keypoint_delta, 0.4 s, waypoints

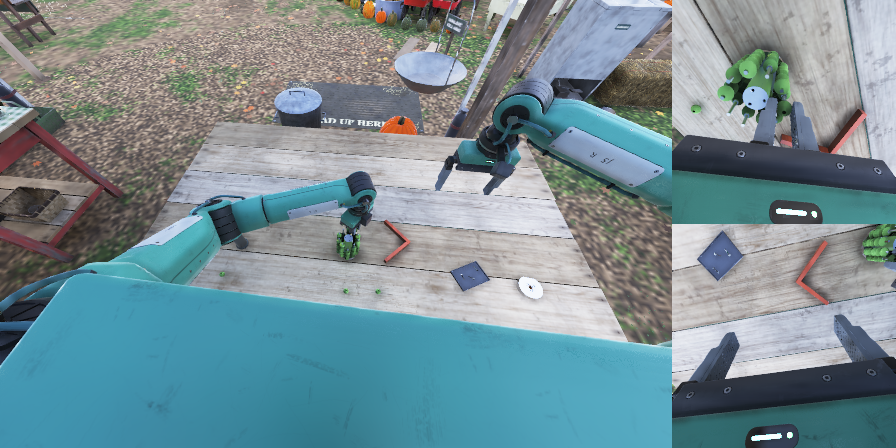R 322 433 378, -1 100 0, -99 -1 12, 110. L 65 666 394, 0 100 0, 64 0 77, 17. Base. Camera 791, 0 85 53, 100 0 0

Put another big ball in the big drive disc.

R500500500500500500500500500 L500508501489500486511500512 B500500500
